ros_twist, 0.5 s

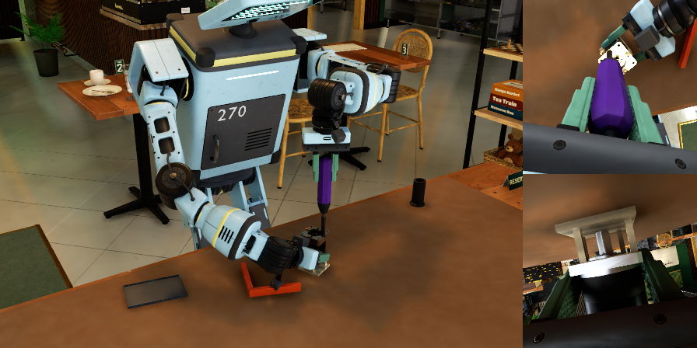R 481 -17 45, -37 82 -43, -91 -41 0, 60. L 501 -7 276, 3 0 -100, -50 -87 -1, 32. Camera 1559 -826 870, -78 47 -40, 52 86 -1

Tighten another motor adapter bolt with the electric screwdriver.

right_twist: {linear: {x: 0.000, y: 0.000, z: 0.000}, angular: {x: 0.00, y: 0.00, z: 0.00}}
right_gripper: {position: 0.054}
left_twist: {linear: {x: -0.050, y: -0.035, z: 0.017}, angular: {x: 0.00, y: 0.00, z: 0.00}}
left_gripper: {position: 0.026}
